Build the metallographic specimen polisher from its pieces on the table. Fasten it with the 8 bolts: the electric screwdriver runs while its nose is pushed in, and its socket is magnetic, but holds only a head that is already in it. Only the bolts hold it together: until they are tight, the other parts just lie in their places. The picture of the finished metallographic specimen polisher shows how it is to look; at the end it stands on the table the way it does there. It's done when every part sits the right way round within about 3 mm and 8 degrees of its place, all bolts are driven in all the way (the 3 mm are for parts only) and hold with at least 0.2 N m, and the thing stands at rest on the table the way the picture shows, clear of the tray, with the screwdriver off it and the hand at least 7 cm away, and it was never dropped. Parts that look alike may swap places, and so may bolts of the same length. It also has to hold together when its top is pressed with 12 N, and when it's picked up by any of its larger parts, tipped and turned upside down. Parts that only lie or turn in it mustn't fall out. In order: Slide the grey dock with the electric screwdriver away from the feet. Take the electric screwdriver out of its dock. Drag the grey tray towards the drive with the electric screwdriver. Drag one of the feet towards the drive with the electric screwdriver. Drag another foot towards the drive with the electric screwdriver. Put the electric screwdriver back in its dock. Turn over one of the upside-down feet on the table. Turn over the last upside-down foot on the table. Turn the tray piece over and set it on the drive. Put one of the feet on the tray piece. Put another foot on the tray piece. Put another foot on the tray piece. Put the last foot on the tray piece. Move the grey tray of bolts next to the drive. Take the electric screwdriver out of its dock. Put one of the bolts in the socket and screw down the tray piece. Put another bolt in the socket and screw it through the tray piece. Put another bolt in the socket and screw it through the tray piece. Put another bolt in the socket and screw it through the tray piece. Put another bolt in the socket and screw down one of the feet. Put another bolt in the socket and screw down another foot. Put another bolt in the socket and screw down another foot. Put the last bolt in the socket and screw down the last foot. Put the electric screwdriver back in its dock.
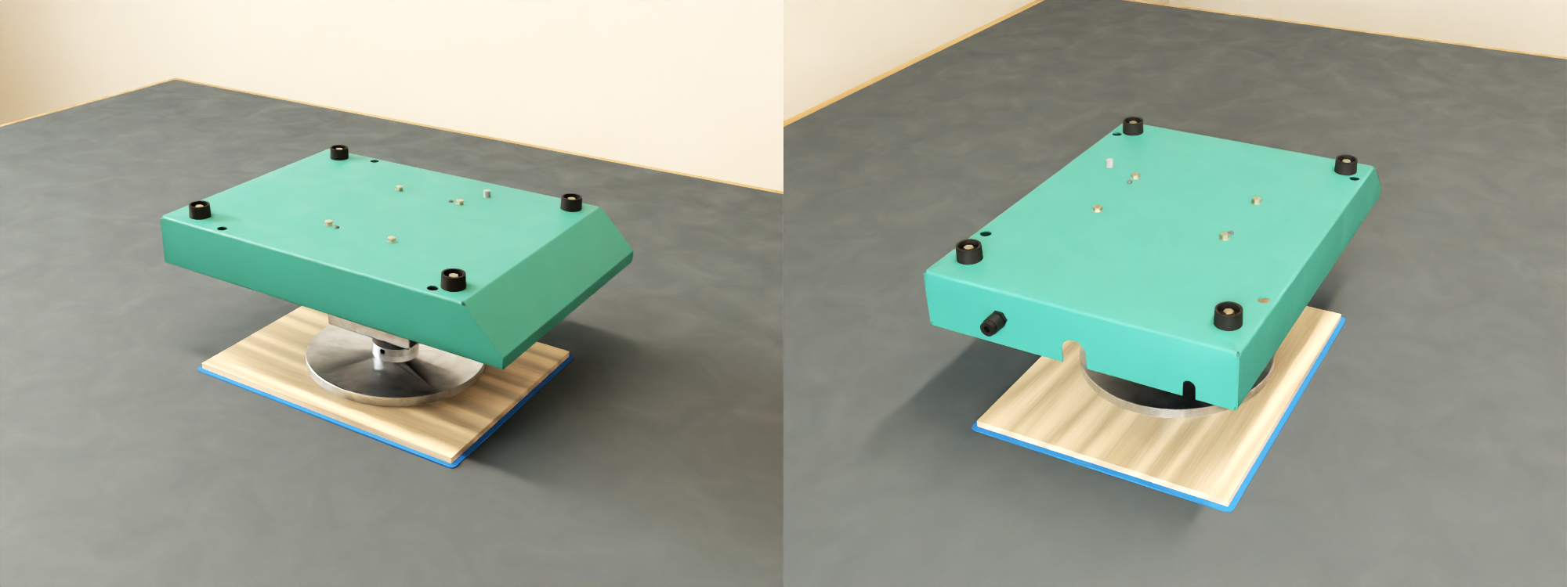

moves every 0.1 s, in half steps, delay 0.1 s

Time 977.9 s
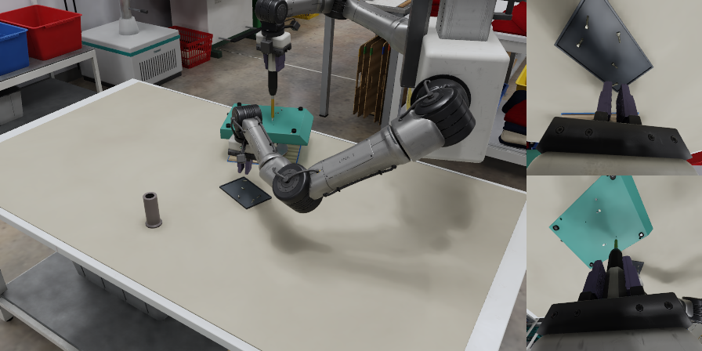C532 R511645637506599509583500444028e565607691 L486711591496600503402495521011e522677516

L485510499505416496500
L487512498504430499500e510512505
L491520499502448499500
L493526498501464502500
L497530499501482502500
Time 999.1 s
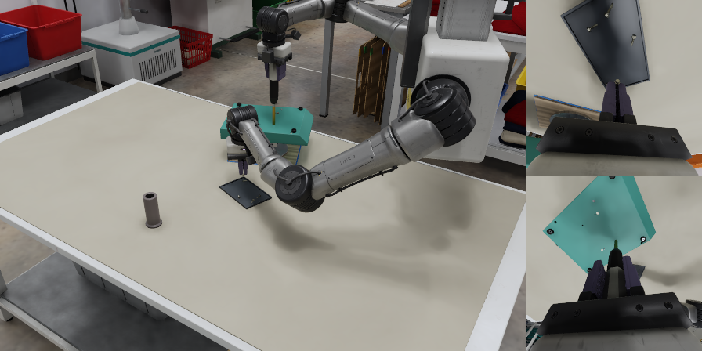C532 R512653638507599509583500444028e566610692 L486711591498600504400498500002e523678516

L514474491490590520500
L511474490488588527500
L508476487487586534500
R500508500 L506476485485580543500
L506476485485576550500
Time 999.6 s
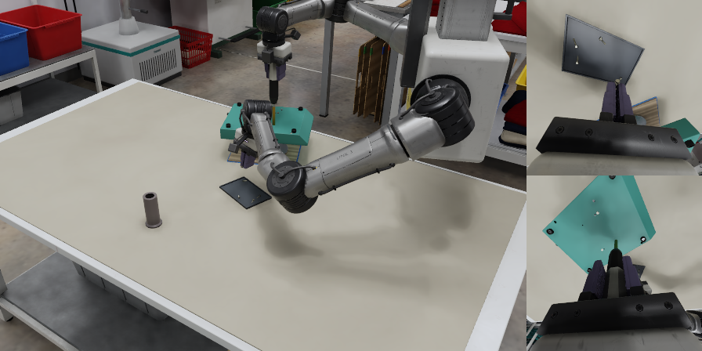C532 R512653638507599509583500444028e566610692 L489704588479598503434483573002e518671508

R502508499 L504478486486570556500
L499480485486564562500
L495482487488558568500
R501508502 L494484487490552574500
L490498489495546578500
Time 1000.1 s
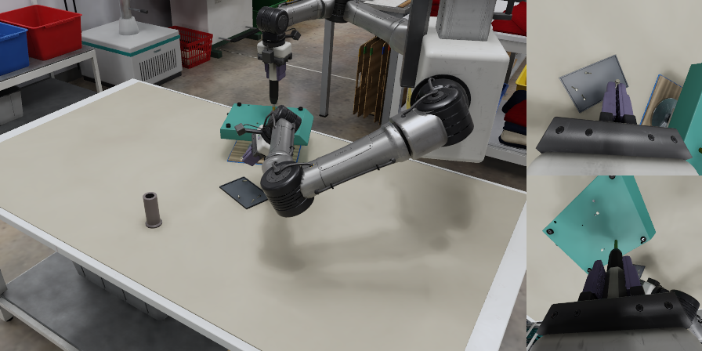C532 R512653638507599509583500444028e566610692 L489698584436575518502479598002e514664495

R503510501 L489518493499540577500
L492530496502532567500
L495534498505524556500
L497528497506518540500
L497520497503512527500
